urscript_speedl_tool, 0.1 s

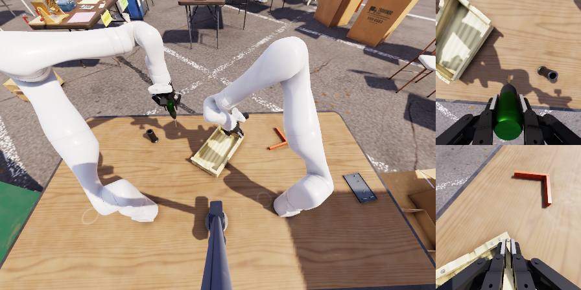R 130 706 543, 50 83 27, 48 0 -88, 6. L -234 545 578, 0 100 0, -99 0 -12, 32. Camera 1573, 0 84 54, 100 0 0

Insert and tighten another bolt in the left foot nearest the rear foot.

speedl(in_tool([-0.007, -0.008, 0.004, 0.00, 0.00, 0.00]), a=5) # right
rq_move(255) # right
speedl(in_tool([0.000, 0.000, 0.000, 0.00, 0.00, 0.00]), a=5) # left
rq_move(255) # left
